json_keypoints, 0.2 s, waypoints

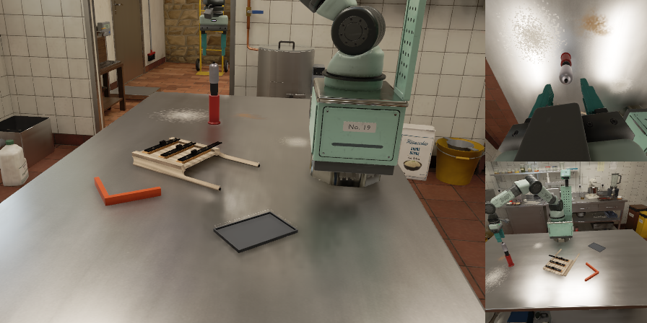R 439 -415 262, 0 0 -100, -99 -15 0, 55. Camera 167 1158 469, 9 -93 -36, -99 -11 3
{"arm": {"points": [439.2, -415.2, 382.4, 476.0, -409.5, 262.3, 401.9, -421.1, 262.5]}}

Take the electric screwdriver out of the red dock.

{"arm": {"points": [440.0, -414.5, 333.9, 476.4, -408.2, 213.7, 402.2, -419.8, 214.1]}}
